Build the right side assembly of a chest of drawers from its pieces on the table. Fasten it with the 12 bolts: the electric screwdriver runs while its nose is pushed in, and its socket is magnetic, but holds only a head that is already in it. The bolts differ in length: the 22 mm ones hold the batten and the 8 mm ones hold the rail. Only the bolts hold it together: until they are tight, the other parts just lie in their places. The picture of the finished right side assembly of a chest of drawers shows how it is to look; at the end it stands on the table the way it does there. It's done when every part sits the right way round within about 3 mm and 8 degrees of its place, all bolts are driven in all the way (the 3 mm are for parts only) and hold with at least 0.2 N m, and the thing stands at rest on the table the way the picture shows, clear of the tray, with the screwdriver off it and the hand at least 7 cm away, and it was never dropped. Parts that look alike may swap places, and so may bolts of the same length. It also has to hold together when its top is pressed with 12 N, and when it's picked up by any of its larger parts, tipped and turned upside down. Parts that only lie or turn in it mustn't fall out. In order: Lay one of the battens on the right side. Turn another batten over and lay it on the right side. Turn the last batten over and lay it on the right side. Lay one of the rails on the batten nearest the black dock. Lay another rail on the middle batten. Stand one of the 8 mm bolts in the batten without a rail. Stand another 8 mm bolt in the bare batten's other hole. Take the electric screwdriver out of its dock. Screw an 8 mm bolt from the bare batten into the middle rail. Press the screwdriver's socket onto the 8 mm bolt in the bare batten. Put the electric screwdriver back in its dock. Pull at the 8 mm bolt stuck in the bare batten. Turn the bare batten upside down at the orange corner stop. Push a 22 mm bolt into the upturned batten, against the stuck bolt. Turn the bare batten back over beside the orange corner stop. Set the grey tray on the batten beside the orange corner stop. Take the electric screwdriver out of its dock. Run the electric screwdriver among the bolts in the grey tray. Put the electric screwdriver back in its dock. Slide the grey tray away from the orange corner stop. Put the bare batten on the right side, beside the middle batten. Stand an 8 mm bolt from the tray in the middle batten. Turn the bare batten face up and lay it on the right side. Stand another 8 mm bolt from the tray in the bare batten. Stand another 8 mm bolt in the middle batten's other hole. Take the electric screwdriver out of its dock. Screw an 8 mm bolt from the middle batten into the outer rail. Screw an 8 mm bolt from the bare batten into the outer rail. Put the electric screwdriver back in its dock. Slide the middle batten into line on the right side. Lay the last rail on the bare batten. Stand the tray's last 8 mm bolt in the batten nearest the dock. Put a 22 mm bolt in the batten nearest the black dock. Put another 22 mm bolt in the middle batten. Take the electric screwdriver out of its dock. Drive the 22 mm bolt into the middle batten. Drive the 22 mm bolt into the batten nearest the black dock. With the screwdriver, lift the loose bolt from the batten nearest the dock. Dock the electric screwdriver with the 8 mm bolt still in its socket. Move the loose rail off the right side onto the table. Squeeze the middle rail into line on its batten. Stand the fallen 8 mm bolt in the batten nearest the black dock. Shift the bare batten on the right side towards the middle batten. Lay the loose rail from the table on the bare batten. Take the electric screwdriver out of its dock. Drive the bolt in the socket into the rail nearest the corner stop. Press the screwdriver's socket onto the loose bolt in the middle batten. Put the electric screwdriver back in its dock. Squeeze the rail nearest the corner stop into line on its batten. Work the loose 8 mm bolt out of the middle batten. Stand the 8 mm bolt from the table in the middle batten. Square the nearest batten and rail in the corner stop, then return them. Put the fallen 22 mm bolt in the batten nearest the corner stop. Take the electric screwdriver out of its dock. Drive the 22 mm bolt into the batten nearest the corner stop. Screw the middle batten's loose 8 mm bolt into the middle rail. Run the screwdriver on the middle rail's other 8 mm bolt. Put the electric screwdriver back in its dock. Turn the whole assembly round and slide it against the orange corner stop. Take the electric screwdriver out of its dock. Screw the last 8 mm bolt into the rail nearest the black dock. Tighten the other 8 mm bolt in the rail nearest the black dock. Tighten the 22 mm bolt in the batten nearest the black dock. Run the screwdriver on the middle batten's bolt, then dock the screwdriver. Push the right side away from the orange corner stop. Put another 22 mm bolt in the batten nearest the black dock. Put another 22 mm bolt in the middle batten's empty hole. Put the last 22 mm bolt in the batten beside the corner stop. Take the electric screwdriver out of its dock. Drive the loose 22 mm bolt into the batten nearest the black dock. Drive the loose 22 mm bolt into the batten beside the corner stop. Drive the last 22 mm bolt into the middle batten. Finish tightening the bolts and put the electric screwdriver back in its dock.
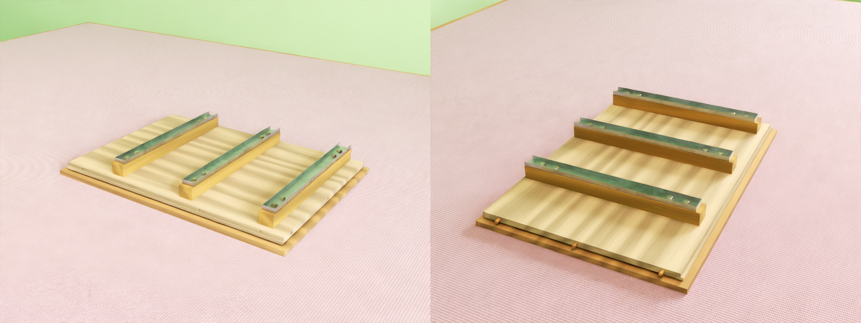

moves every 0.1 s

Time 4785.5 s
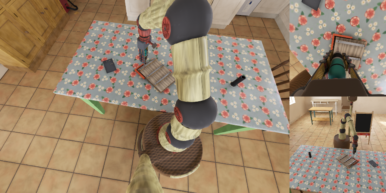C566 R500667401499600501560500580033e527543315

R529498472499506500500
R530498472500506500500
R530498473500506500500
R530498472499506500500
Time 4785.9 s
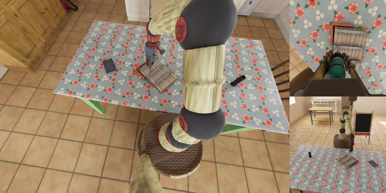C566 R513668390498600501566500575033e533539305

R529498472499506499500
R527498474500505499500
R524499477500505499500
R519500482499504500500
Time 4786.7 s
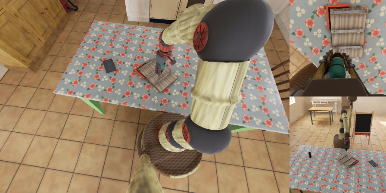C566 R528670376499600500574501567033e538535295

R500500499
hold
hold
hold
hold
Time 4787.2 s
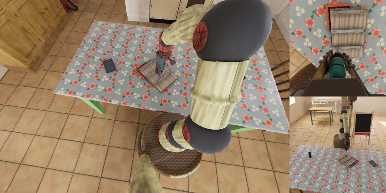C566 R528671376499600500574501567033e538535295

hold
hold
hold
hold
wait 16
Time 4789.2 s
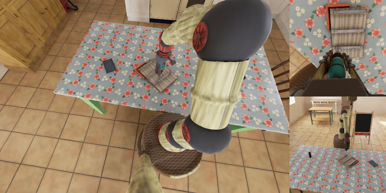C566 R528671376499600500574501567033e538535295

hold
hold
hold
hold
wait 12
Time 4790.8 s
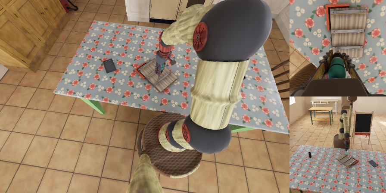C566 R528671376499600500574501567033e538535295

hold
hold
hold
hold
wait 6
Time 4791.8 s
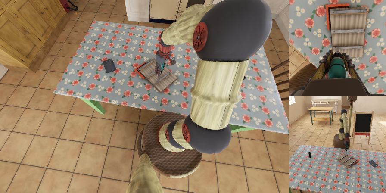C566 R528671376499600500574501567033e538535295

hold
hold
hold
hold
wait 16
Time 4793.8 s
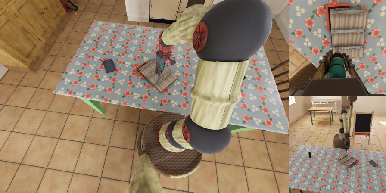C566 R528671376499600500574501567033e538535295

hold
hold
hold
hold
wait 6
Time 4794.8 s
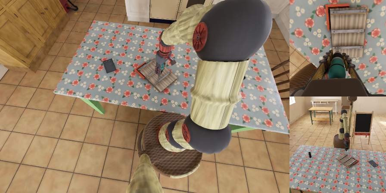C566 R528671376499600500574501567033e538535295

hold
hold
R501498499
R501499498
R501500498
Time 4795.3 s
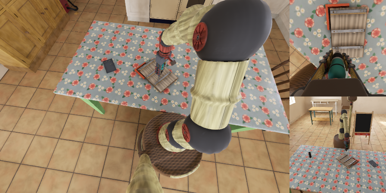C566 R528671376499600500574501567033e538535295

R501500497
R502501497
hold
R501500499
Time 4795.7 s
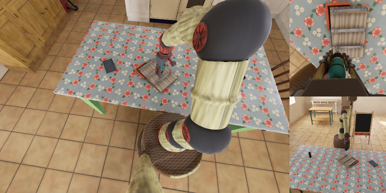C566 R529672375499600500574501567033e538535295

R500500499
R500500499
R500498499
hold
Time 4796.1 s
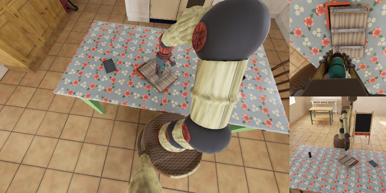C566 R528673376499600500574500567033e538536296

hold
R501497499
hold
hold
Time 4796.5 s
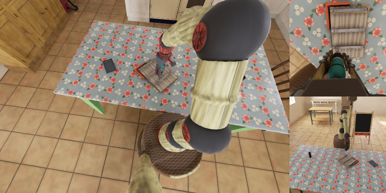C566 R529673375499600500574501567033e538536296

hold
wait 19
R500497499
hold
R500496499
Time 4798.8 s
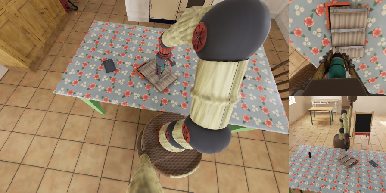C566 R528672375499600500574501567033e538535295

hold
R500497499
R500498499
R500499499
R500499499
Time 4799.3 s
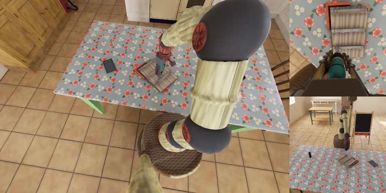C566 R528672375499600500574501567033e538535295

R501500499
R501500499
R501498499
hold
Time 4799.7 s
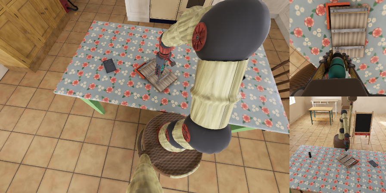C566 R528673375499600500574501567033e538536296

hold
R500498499
hold
hold
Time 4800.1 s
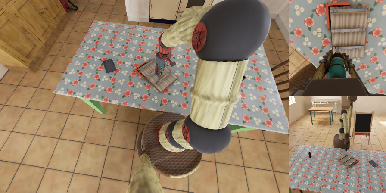C566 R528672375499600500574500567033e538536296

hold
hold
hold
hold
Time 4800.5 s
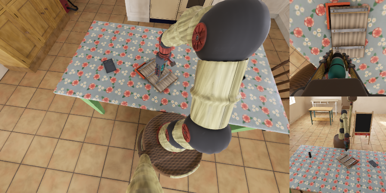C566 R528672375499600500574501567033e538536296

hold
hold
hold
hold
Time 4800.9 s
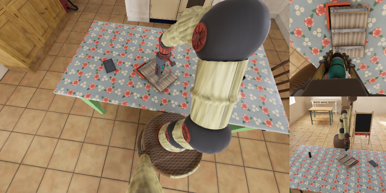C566 R528672375499600500574501567033e538536296

hold
hold
hold
hold
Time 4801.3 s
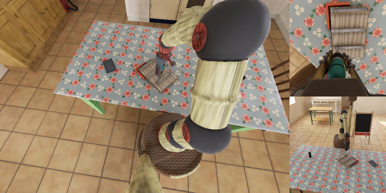C566 R528672375499600500574501567033e538536296

hold
hold
hold
hold
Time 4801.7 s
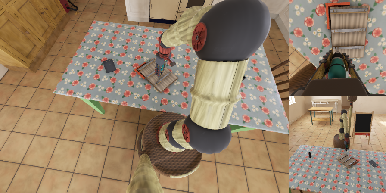C566 R528672375499600500574501567033e538536296

hold
hold
hold
hold
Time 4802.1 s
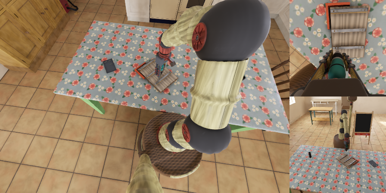C566 R528672375499600500574501567033e538536296

hold
R501497499
hold
R501496500
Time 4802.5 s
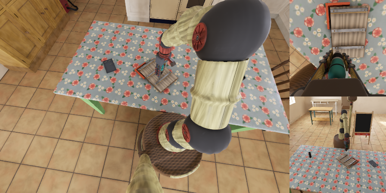C566 R528672375499600500574501567033e538535295

hold
R501497500
R501499499
hold
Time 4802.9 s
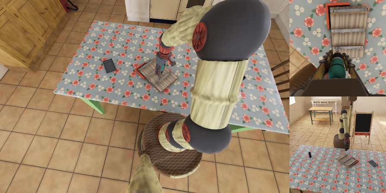C566 R528672375499600500574501567033e538536296

R501499499
R501500499
R501501499
R500501499
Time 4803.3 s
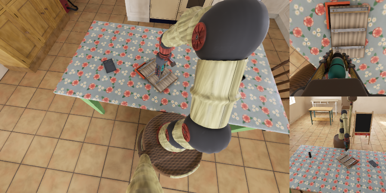C566 R529674375499600500574501567033e538536296

R500500499
R501498499
R501497499
hold
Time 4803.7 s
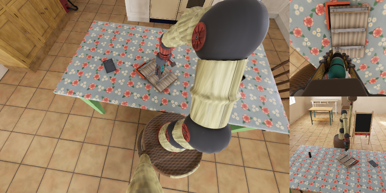C566 R529674375499600500574501567033e538536296

hold
hold
hold
hold
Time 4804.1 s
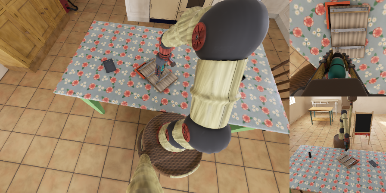C566 R529674375499600500574501567033e538536296

hold
hold
hold
hold
